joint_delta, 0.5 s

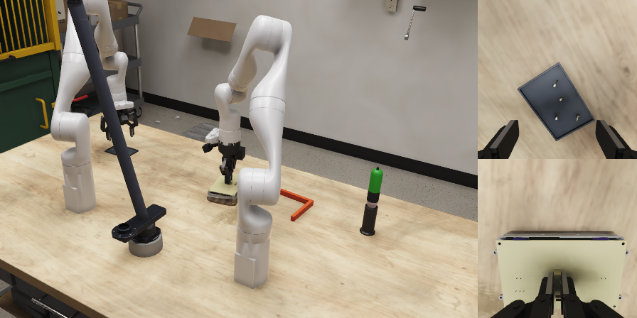R joints 26 41 -23 102 22 42 43, 409 -29 63, 0 1 -100, 97 22 0, 7. L joints -25 34 2 109 -2 37 147, 441 512 72, 0 0 -100, -87 50 0, 85. Camera -912 -861 917, 77 46 -45, 52 -85 2

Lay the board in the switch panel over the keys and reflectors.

R501500501500501499499513
